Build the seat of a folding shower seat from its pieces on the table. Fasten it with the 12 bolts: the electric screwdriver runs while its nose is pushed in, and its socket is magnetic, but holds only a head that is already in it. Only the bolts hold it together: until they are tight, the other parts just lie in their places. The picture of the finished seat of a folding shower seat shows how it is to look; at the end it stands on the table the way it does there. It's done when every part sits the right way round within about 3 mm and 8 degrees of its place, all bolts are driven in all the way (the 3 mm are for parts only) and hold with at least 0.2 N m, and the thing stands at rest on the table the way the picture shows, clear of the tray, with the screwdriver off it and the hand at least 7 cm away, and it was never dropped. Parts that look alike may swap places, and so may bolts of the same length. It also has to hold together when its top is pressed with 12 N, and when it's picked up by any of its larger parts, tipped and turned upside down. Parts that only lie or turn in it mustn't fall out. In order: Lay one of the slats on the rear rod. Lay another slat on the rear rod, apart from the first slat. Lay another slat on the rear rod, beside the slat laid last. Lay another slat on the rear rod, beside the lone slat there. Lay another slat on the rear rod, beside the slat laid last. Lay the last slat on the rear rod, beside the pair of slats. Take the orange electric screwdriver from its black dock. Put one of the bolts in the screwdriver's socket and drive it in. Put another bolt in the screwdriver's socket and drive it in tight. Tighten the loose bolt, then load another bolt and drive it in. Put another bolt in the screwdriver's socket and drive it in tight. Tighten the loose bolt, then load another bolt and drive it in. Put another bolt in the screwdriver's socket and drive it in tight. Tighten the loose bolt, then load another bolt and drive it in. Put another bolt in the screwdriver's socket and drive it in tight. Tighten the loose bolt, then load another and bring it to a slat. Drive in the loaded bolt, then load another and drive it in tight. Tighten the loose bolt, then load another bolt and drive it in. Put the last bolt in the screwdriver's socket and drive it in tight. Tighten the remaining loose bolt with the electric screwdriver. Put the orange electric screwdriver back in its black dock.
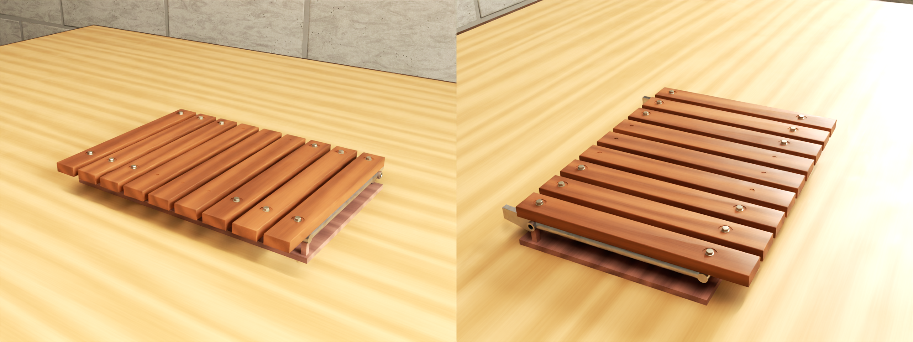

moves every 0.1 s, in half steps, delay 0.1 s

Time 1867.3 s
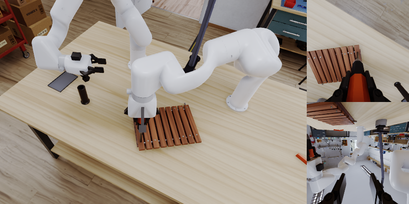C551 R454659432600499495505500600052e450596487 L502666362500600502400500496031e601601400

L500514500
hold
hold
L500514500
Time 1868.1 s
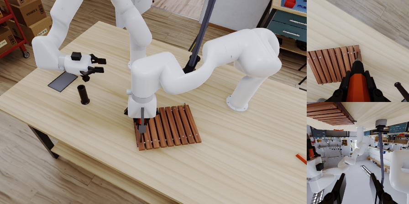C551 R454659432600499495505500600052e450596487 L502666362500600502400500496031e601602400

L502514500
L502514500
L500514500
hold
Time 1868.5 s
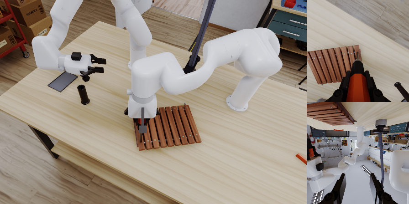C551 R454659432600499495505500600052e450596487 L502666362500600502400500496031e601601400

L500516500
hold
hold
hold
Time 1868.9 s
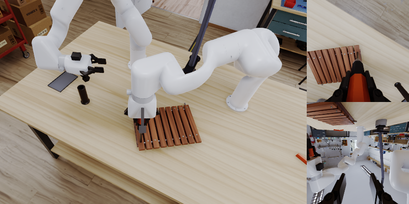C551 R454659432600499495505500600052e450596487 L502667362500600502400500496031e601602400

hold
hold
L500514500500500502500
hold
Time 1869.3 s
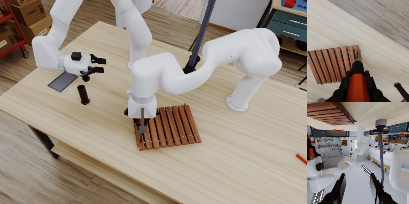C551 R454659432600499495505500600052e450596487 L502667362500600502400500495031e601601400

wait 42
L500508500
L500494498
L500480500
L499472504
